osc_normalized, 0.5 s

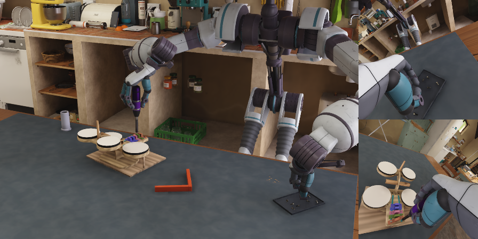R 620 -404 970, 0 -5 -100, 69 -72 4, 24, tips 21 35 153, 33 79 154, 9 81 154. L 731 305 789, -4 2 -100, 91 41 -3, 0, tips 24 -45 133, 27 -72 136, 9 -54 93. Base. Camera 2017 472 1547, -84 -41 -37, -44 90 0

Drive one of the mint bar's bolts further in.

[0.003, -0.003, -0.033, 0.012, 0.000, 0.000, 0.85, 0.007, 0.012, -0.006, 0.000, 0.000, 0.000, 0.000, 0.000, 0.000, 0.000, 0.000, 0.000, 0.000, 0.000, 0.000, 1.00, 0.000, 0.000, 0.000, 0.000, 0.000, 0.000, 0.000, 0.000, 0.000, 0.000, 0.000, 0.000]
